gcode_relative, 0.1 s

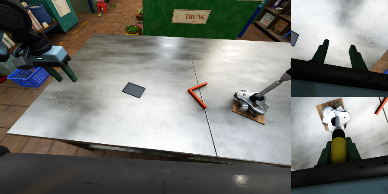R 501 -482 260, 14 -8 -99, 51 86 0, 32. L 489 333 171, 1 0 -100, -1 100 0, 49. Base. Camera 211 3 458, 57 3 -82, 5 -100 0

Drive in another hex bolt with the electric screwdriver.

T1 G91 G1 X6.3 Y4.9 Z-4.3 A0.0 B0.0 C0.0 S0.9
